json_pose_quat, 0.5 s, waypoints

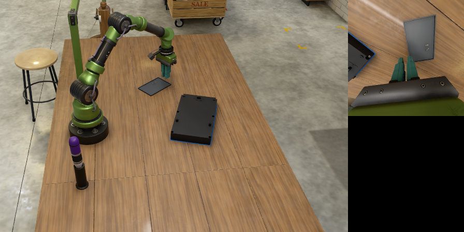R 375 300 849, 1 0 -100, -63 77 0, 11. Camera 143 -1389 1902, 13 78 -61, 99 -14 3
{"arm": {"position": [0.375, 0.300, 0.849], "rotation": [0.003, -0.337, 0.942, 0.001], "gripper": 0.011}}

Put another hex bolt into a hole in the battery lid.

{"arm": {"position": [0.358, 0.320, 0.848], "rotation": [0.002, -0.592, 0.806, 0.001]}}
